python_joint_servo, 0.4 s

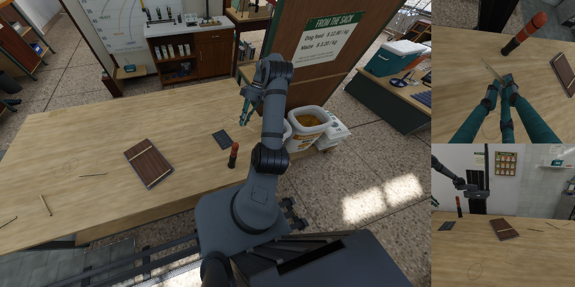R joints 39 -16 49 71 -22 109 -101, 501 -161 183, -35 40 -85, -54 66 53, 18. Torso joints 740. Base. Camera 8 148 802, 54 -16 -83, -29 -96 0
arm.servo_j([0.676, -0.275, 0.855, 1.238, -0.385, 1.903, -1.764])
arm.gripper.move(0.018)
torso.move(0.740)
base.move(0.000, 0.000, 0.000)

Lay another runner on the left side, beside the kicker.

arm.servo_j([0.653, -0.273, 0.927, 1.202, -0.555, 2.449, -2.084])
arm.gripper.move(0.014)
